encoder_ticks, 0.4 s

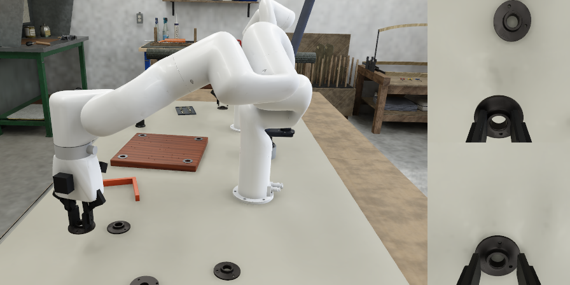R joints 24 -26 -103 145 -45 38 -132, 159 -696 39, 0 0 -100, -100 0 0, 42. L joints 82 -46 -107 111 -51 63 -109, 476 649 101, 0 1 -100, -97 26 0, 27. Camera 163 1414 565, 2 -94 -34, -100 -3 2
2325,1747,871,3698,1534,2477,544,42,2977,1520,828,3309,1464,2769,812,27

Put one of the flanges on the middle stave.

2325,1747,871,3698,1534,2477,545,42,3041,1564,862,3365,1495,2756,931,17
